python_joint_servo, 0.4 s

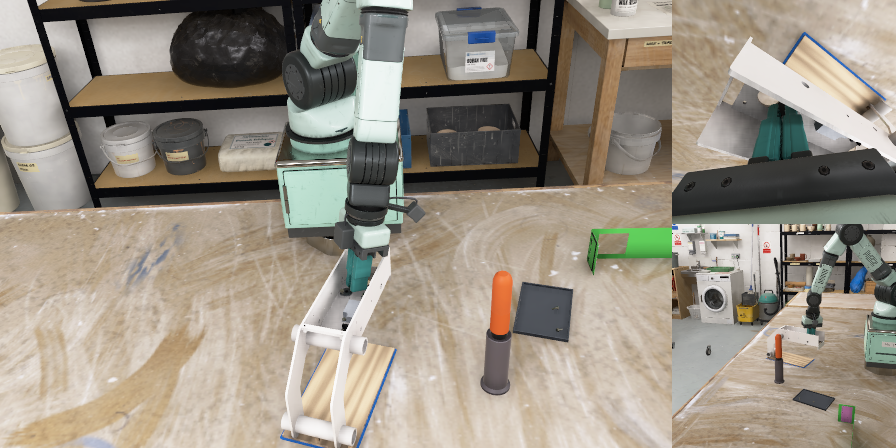R joints -36 37 -23 129 11 15 69, 371 36 903, 9 -16 -98, 89 46 0, 6. Camera 1247 88 1579, -84 -8 -54, -4 100 -8
arm.servo_j([-0.623, 0.638, -0.401, 2.250, 0.198, 0.262, 1.207])
arm.gripper.move(0.006)

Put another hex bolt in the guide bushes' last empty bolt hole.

arm.servo_j([-0.619, 0.647, -0.395, 2.249, 0.201, 0.253, 1.206])
arm.gripper.move(0.000)
